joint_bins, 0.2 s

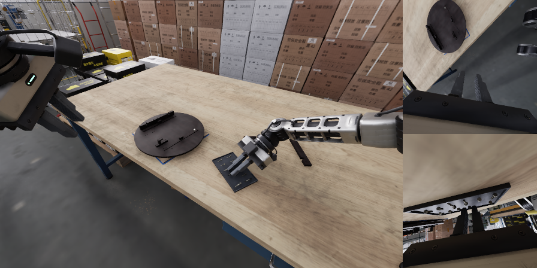R joints 80 54 -114 79 -28 61 70, 428 -201 20, -17 78 -61, -98 -21 0, 11. L joints 120 51 -92 122 -82 88 -32, 406 162 296, 37 -6 -93, -90 22 -37, 24. Torso joints 347. Base. Head -13 40. Camera 123 -19 470, 75 -17 -64, -22 -97 0

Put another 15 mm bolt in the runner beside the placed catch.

127 128 128 127 128 128 127 25 128 128 128 128 128 128 128 55 128 128 128 128 128 128
